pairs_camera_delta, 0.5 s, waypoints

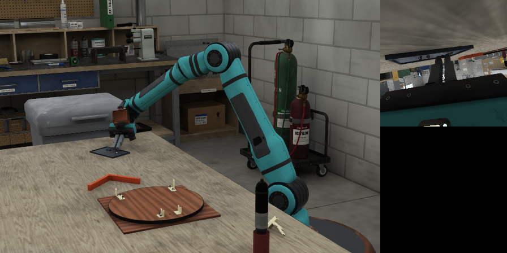R -311 86 2371, -17 71 -68, 98 3 -22, 6. Camera 644, -2 -97 -23

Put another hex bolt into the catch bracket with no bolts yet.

position x=+23 y=-35 z=-84 rotation rx=+5.6 ry=+3.3 rz=-5.9 grip=-3
